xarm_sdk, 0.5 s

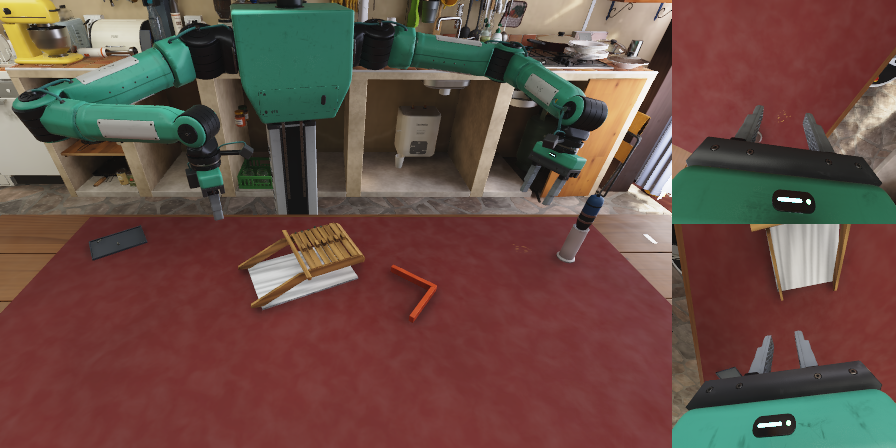R 444 -261 217, -1 0 -100, 99 17 -1, 32. L 570 535 220, 4 -23 -97, -99 -17 0, 60. Base. Camera 1194 -165 700, -77 21 -60, 25 97 1
right.set_servo_cartesian([444.3, -260.7, 216.9, -179.6, 0.2, 99.7])
right.set_gripper_position(248)
left.set_servo_cartesian([570.2, 535.3, 220.3, 179.9, -13.7, -80.1])
left.set_gripper_position(460)
base.move(0.0, 0.0, 0.0)

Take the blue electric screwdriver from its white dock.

right.set_servo_cartesian([444.4, -260.5, 216.9, -179.6, 0.1, 99.7])
left.set_servo_cartesian([600.2, 653.2, 239.9, 180.1, -3.6, -80.1])
